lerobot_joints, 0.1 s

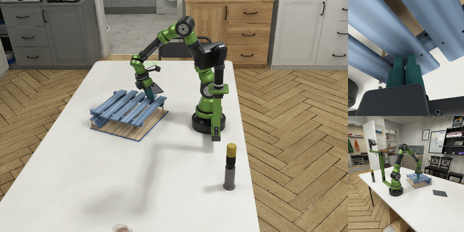R joints 1 16 -11 117 -29 67 -63, 305 -103 107, -20 -17 -96, 64 -77 0, 6. Camera 27 1501 971, 8 -85 -52, -100 -8 -3
{"j1.pos": 1.2, "j2.pos": 15.7, "j3.pos": -10.6, "j4.pos": 117.3, "j5.pos": -29.5, "j6.pos": 67.3, "j7.pos": -63.3, "grip.pos": 6}

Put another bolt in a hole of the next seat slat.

{"j1.pos": 1.1, "j2.pos": 15.8, "j3.pos": -10.6, "j4.pos": 117.4, "j5.pos": -29.4, "j6.pos": 67.1, "j7.pos": -63.0, "grip.pos": 21}
